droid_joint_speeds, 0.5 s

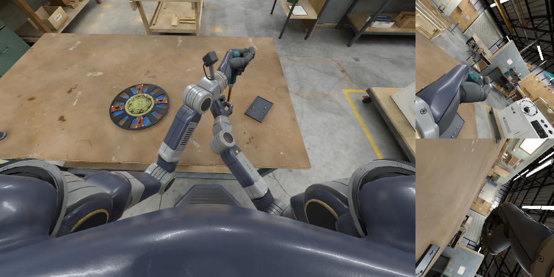R joints -10 0 -28 105 -62 -47 -23, 515 -92 863, 74 -64 -21, 65 76 0, 0, tips 17 41 106, 19 53 108, 6 45 62, -10 43 56, -22 42 51. L joints -23 26 -11 101 16 -35 79, 518 -153 1066, 19 -98 -1, -98 -18 -7, 0, tips 34 -66 102, 20 -41 66, 5 -39 66, -9 -34 62, -22 -33 59. Torso joints 509. Base. Head 0 64. Camera 95 0 1349, 44 0 -90, 0 -100 0

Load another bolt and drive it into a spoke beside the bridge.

[0.05, -0.05, 0.06, 0.07, 0.22, 0.20, -0.24, 1.00, 0.000, 0.000, 0.000, 0.000, 0.000, 0.000, 0.000, 0.000, 0.000, 0.000, 0.000, 0.000, 0.000, 0.000, 0.000, 0.00, 0.00, 0.00, 0.00, 0.00, 0.00, 0.00, 1.00, 0.000, 0.000, 0.000, 0.000, 0.000, 0.000, 0.000, 0.000, 0.000, 0.000, 0.000, 0.000, 0.000, 0.000, 0.000, 0.000, 0.000, 0.000, 0.000, 0.00, 0.00]
